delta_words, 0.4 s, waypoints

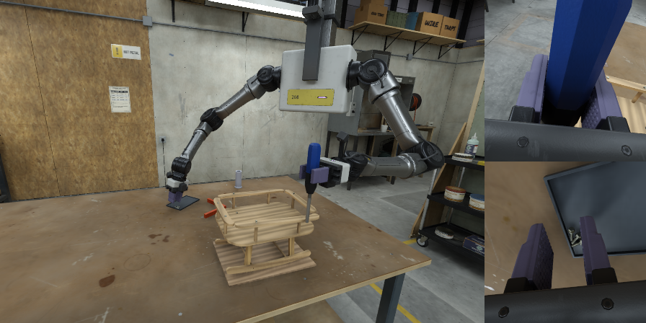R -323 474 1047, -21 97 -11, 57 21 80, 28. L 186 182 585, -87 1 -49, -49 0 87, 32. Base. Camera 519, 1 25 97, 100 -3 0

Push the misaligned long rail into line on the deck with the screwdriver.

R near 1 L left 2 down 2 away 6 close 12 B500500500
